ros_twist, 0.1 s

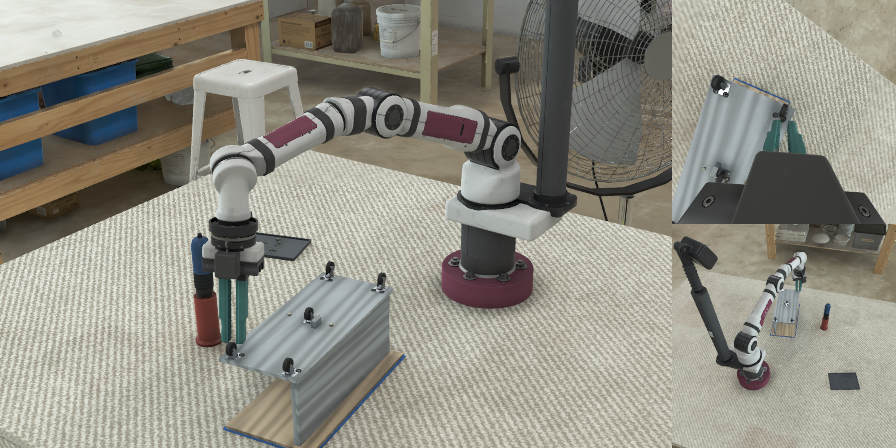R 585 -88 151, 15 4 -99, 45 -89 3, 10. Camera 1475 824 887, -71 -57 -41, -61 79 -3

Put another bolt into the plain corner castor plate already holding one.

twist: {linear: {x: -0.049, y: -0.061, z: 0.105}, angular: {x: -0.10, y: 0.06, z: -0.09}}
gripper: {position: 0.021}
